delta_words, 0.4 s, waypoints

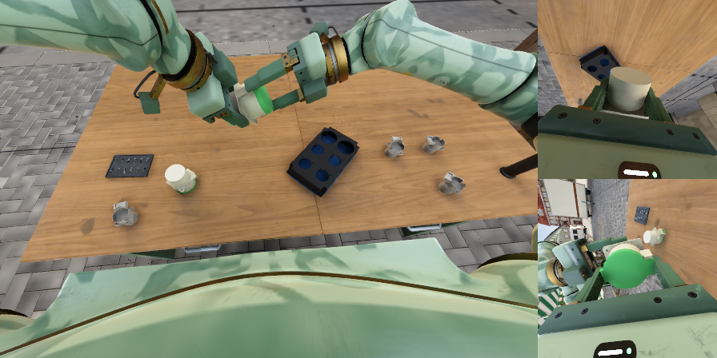R -13 240 304, -90 43 -8, 37 85 38, 82. L -62 259 298, 37 85 38, -23 -31 92, 60. Base. Camera 574, 0 89 45, 100 0 0

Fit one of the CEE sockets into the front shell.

R up 1 tipaway 0 close 10 L down 1 cw 1 open 17
